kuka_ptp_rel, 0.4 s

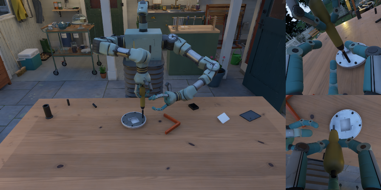R joints 104 10 -101 78 -107 103 -40, 536 -8 954, -1 0 -100, -26 -97 0, 22, tips 0 -18 145, 18 10 144, -16 9 145. L joints 62 49 -93 100 -144 -28 -48, 525 55 896, 35 -94 0, -94 -35 0, 58, tips 0 37 147, 32 -19 147, -32 -19 147. Torso joints 304. Base. Camera 1535 1 1545, -86 -1 -51, 0 100 -1

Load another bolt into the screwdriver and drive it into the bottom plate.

R: GRIP(7.2)
L: GRIP(58.1)
